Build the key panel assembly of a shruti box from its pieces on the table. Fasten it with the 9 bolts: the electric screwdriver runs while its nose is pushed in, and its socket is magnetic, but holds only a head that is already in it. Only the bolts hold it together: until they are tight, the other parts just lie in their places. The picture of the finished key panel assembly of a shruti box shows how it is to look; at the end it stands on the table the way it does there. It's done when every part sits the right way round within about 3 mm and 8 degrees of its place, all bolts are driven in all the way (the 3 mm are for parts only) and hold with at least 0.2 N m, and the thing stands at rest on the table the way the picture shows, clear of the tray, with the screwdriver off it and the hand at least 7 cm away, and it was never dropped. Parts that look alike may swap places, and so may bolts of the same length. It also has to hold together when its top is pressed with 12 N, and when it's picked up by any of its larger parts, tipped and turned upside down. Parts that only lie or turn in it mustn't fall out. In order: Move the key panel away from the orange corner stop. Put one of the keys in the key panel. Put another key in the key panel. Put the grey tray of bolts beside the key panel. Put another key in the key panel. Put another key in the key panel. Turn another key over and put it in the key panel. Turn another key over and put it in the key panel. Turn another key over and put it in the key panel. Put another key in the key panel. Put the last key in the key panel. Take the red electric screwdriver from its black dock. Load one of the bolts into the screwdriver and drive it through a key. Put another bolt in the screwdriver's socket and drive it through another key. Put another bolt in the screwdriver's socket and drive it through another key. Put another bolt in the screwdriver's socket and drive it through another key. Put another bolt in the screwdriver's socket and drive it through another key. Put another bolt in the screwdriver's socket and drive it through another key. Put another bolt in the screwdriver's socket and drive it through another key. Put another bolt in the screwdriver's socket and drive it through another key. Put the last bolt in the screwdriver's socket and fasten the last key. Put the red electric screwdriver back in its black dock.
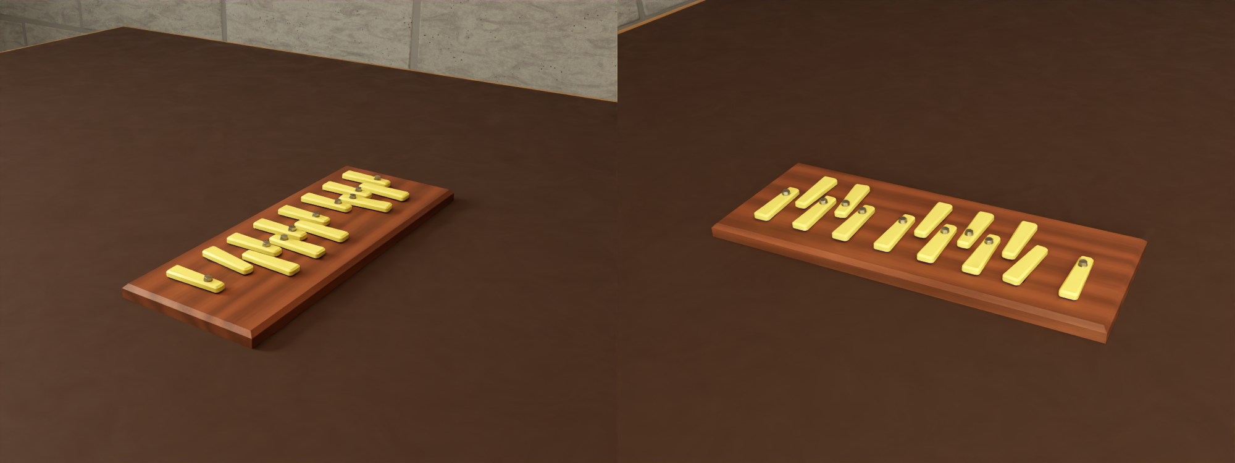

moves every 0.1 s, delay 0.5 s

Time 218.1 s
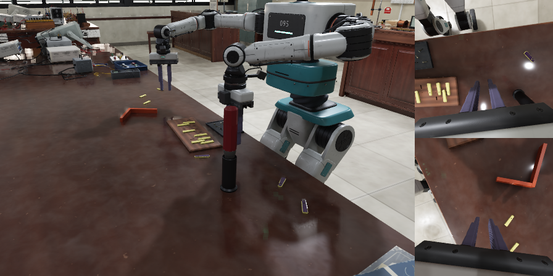C524 R447605631501600499400501507027e503527682 L518606479501600500543500410026e593526460

R491509500 L489509501499504501504
R497505500 L497505498
L499502499
L500500499500500501500
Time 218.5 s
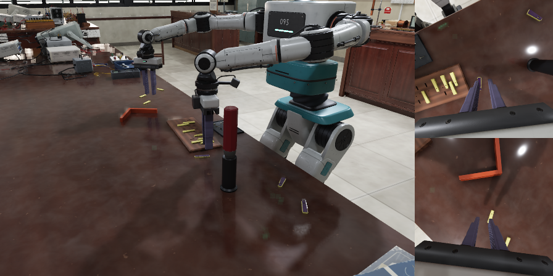C524 R429611632501600499407502537027e495530668 L498611483501600501517500401026e574530472

L500500500
R500500500 L500500500500500500497
hold
L500500500
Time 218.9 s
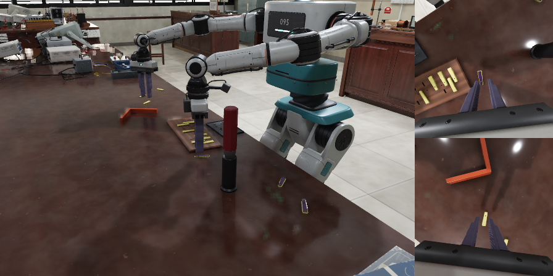C524 R425614632501600499409501542027e492532662 L494614484501600500510500401026e568532479

L500500500500500500507
hold
hold
hold
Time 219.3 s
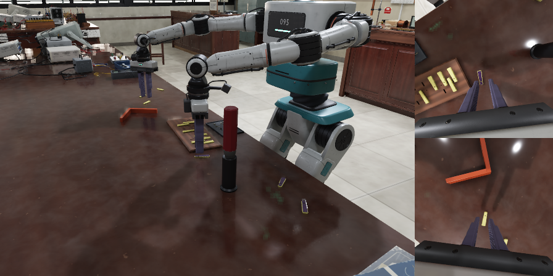C524 R425614632500600499409500542027e493532662 L494614484500600500510500401030e568532478

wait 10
R500503502
R501507504501501500500
R502512507501502500500
R503516508500502500500
R502516506500502500500
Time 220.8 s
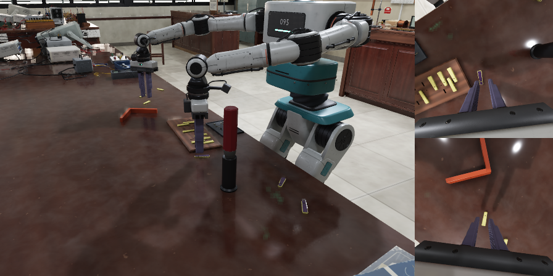C524 R425614632500600499409500542027e493532662 L494614484500600500510500401027e568533478

R501512502
R500507500
hold
hold
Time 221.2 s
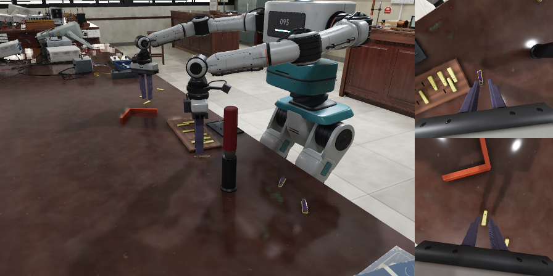C524 R426617635500600500410500544027e493533662 L494614484500600500510500401027e568533478

R500499499500500500473
hold
R500500500
hold
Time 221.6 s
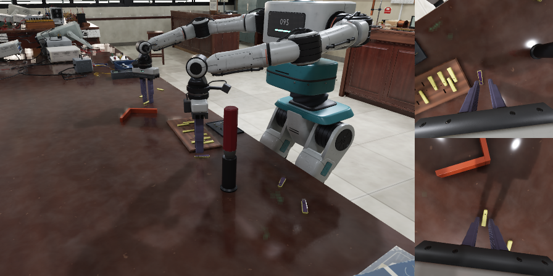C524 R426622636500600500411500545027e493535663 L494614484500600500510500401027e568533478

hold
hold
hold
hold
hold
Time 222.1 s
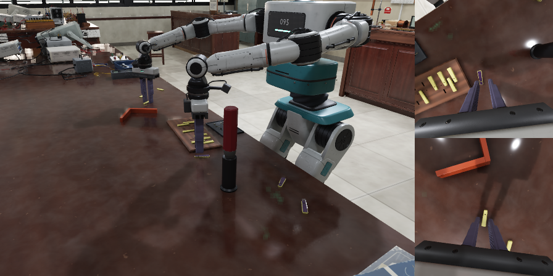C524 R426622635500600500411500545025e493535663 L494614484500600500510500401027e568533478

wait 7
R500498500
R500494500
R501487498
R503479495
R509477488500503500500
R518484476500507500500
R526493466500510500500
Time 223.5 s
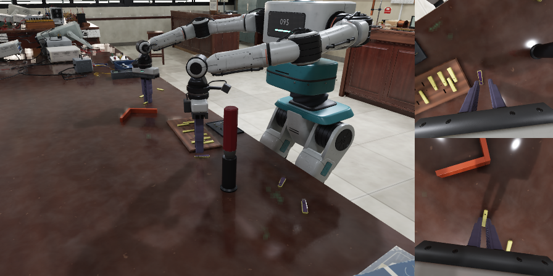C524 R426622636500600500411500545012e493535663 L494614484500600500510500401027e568533478

R529498462500511500500
R530499461499511499500
R530498462499511499500
R531498462500511499500
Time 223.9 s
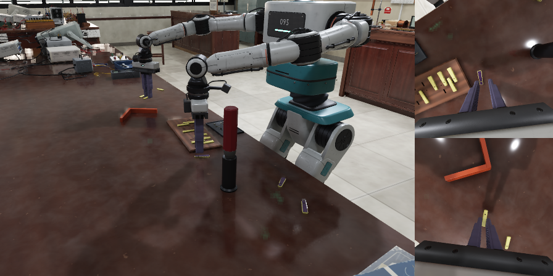C524 R428614633500600500411500546012e494532666 L494614484500600500510500401027e568533478

R530499461500511499500e495497489
R529500461500511500500 Le501500499
R530499462500511500500
R531498462500512499500
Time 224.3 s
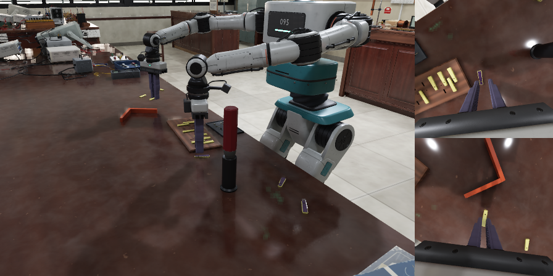C524 R440612617499600500420499560012e494530667 L494614484500600500510500401027e568533478

R531501462499512499500
R530500461499511500500
R529499461500511500500
R528499462500511500500
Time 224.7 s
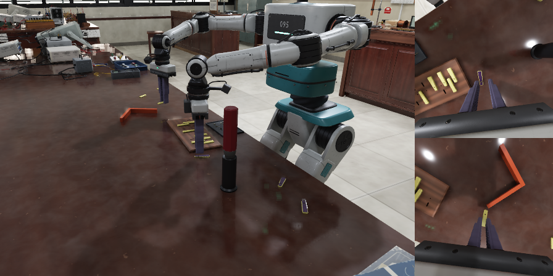C524 R451612603499600500429499571012e493529663 L494614484500600500510500401027e568533478

R527500463499511499500
R525503467499509499500
R519508475500506500500
R513512484500504500500
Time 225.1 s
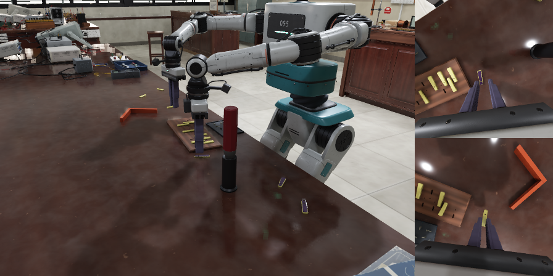C524 R465611586499600500443500582012e490529654 L494614484500600500510500401027e568533478

R506513493
R501511499
hold
hold
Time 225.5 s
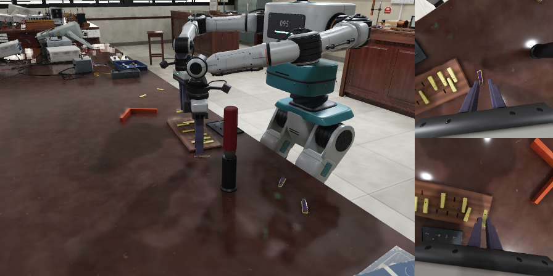C524 R477611569500600500457500590012e488530641 L494614484500600500510500401027e568533478

hold
hold
hold
hold
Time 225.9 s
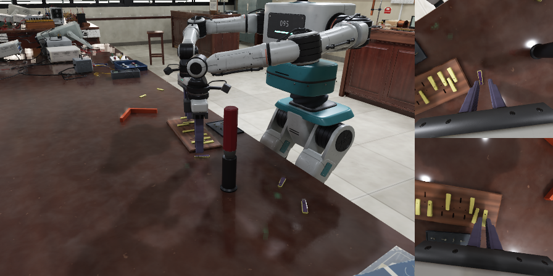C524 R482616564500600500461500592012e488533637 L494614484500600500510500401027e568533478

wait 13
R500500501
R499500504
R499501506
R499504505
R500506503
R500506501
R501505500
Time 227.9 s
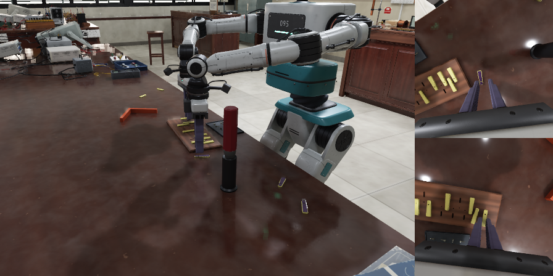C524 R482617564500600500461500592012e488533637 L494614484500600500510500401027e568533478

hold
hold
hold
hold
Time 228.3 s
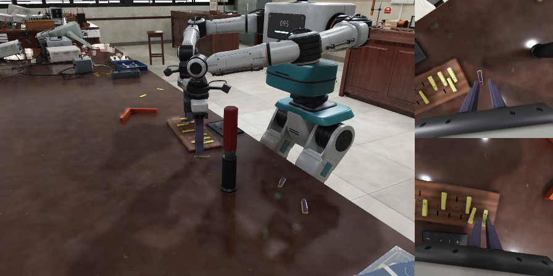C524 R481618566500600500461500592012e488534639 L494614484500600500510500401027e568533478

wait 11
R500501500500500500515
R500501500500500500511
hold
hold
hold
hold
hold
hold
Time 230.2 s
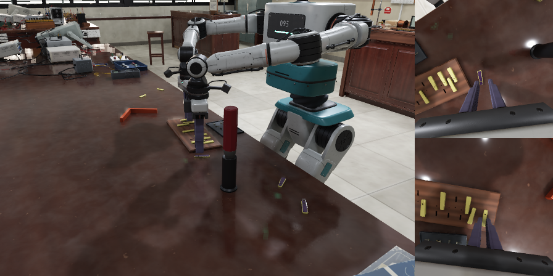C524 R481619566500600500461500592012e488534639 L494614484500600500510500401027e568533478

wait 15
L499503502
L497506503
L495512505
L495516505
L496515503500501501500
L499511501
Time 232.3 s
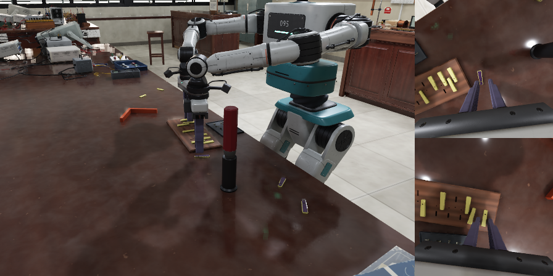C524 R481619566500600500461500592023e488534639 L494614484500600500510500401027e568533478

L500506500
hold
hold
L500500500500500500473
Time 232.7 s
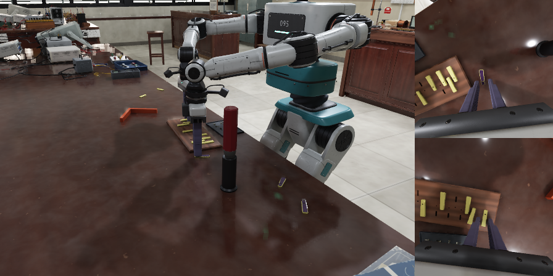C524 R481619566500600500461500592023e488534639 L492619486500600500510500401027e566535481

hold
hold
hold
hold
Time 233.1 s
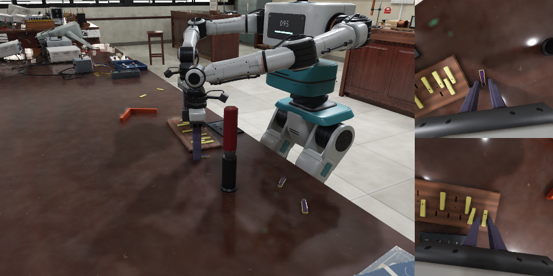C524 R481619566500600500461500592023e488534639 L492622486499600500510500400027e566537481

hold
hold
hold
hold
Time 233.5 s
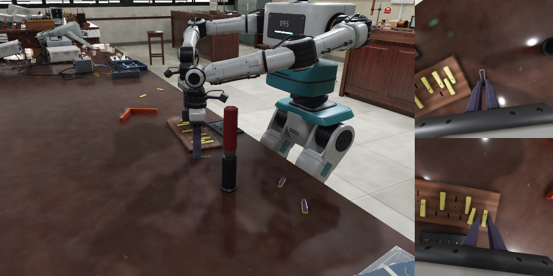C524 R481619566500600500461500592023e488534639 L492622486499600500510500400010e566537481

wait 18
R500500500
R501495500
R501489500
R501479499
R503473497500499500500 L500499500
R505477496500490501500 L500495500
R506486495499480502500 L500489500
R507491495499473502500 L501479502
R508492494498469502500 L501471505500501500500
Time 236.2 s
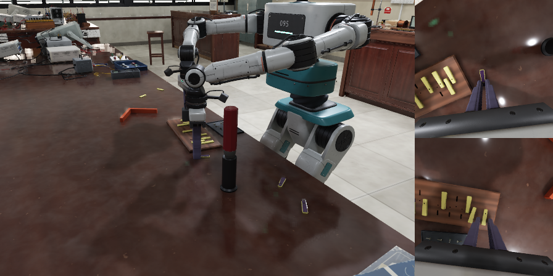C524 R482617566500600500461500592023e488533639 L492622486499600500510500400010e566537481

R509493492498468502500 L503474509500510501500
R510494492497468502500 L505481512500520502500
R511494492497468501500 L507486516501526503500
R510494492497469501500e500495500 L508487520502530504500
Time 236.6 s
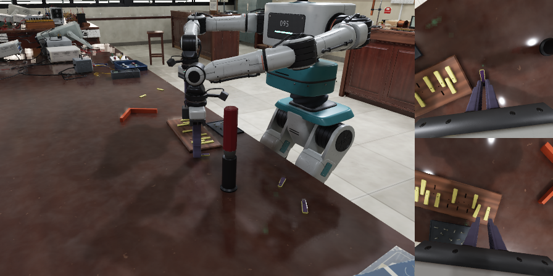C524 R483608564498600499448500585023e488529639 L492620486499600500510500400010e566536481

R510495491497469501500 L508489523502531504500
R511496492497469500500 L509489523502531504500
R512497493497468500500 L510491524503531504500
R513495493495469500500 L510490524504530504500
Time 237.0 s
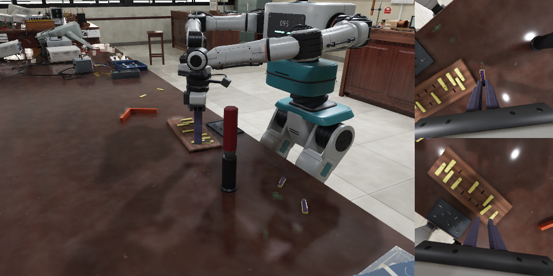C524 R487605561496600494414500551023e488528640 L493609490497600500494499400010e569530477

R513495491488477498500 L510491526510522510500
R512496489479487494504 L508490528518512517500
R513495488472492491500 L508489529524507519500
R514494487470494490500 L508489529526505519500
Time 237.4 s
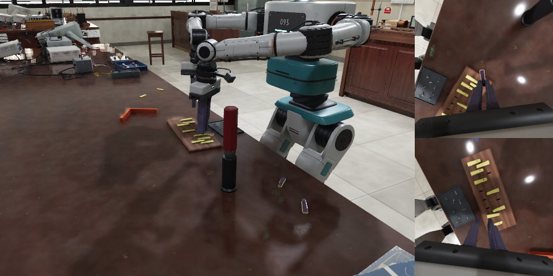C524 R492602558499599489400500507023e488527640 L497604499491600504451499413010e574527473

R513494488470495490500 L508489528526505519500
R513493489470495489500 L509488527526505519500
R513492490470495488500 L511488526526505519500
R512492491470495488500 L512487526526505518500
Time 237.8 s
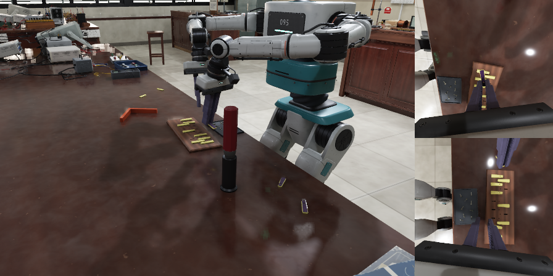C524 R497601554508596472404500472023e489530648 L501599511479595522425499434010e584530465

R512492492471495487500 L512486525527505517500
R511491493471495487500 L512485525527505517500
R511491493472495487500 L511486522526505516500
R510492494475495488500 L510488519524504514500
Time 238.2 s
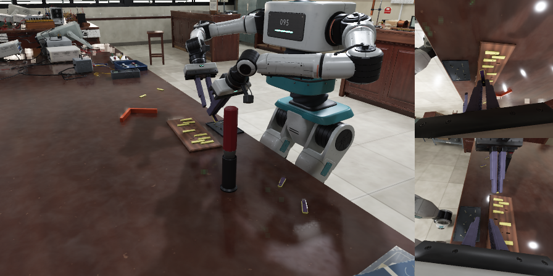C524 R504598549525572435407500463027e496541667 L504594523458571557420500441010e603542458

R508494496481496490500 L508491514518503510500
R506496498488498494500 L505494509512502506500
R503498499494499497500 L503497505506502503500
L501499502
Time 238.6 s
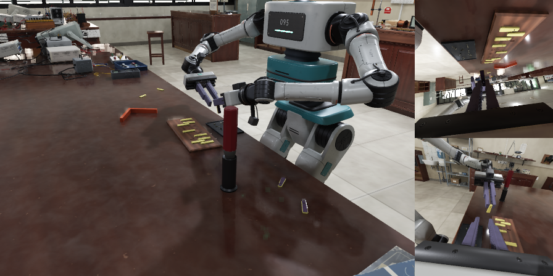C524 R509594545541533415410500457027e504557673 L510587534449531580415500447010e617559461

hold
L500500500500500500500
hold
hold
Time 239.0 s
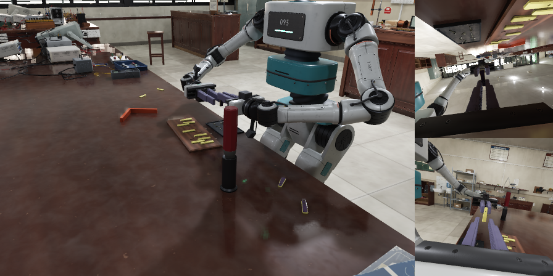C524 R512591544548502412412500452027e511572669 L513583540451501587413500451010e620572469

hold
hold
hold
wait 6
R502499498
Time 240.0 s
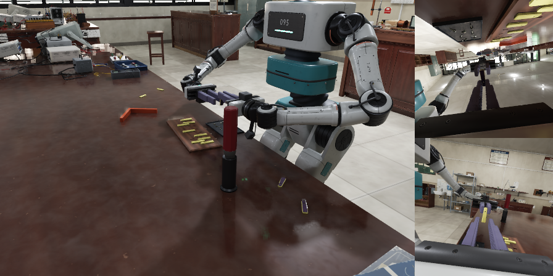C524 R512591544548500413413500452027e512572668 L514583540451499587413500451010e620573470

R504498495
R504497492501500499500
R504498491
R504499492
R503500493
R502500496
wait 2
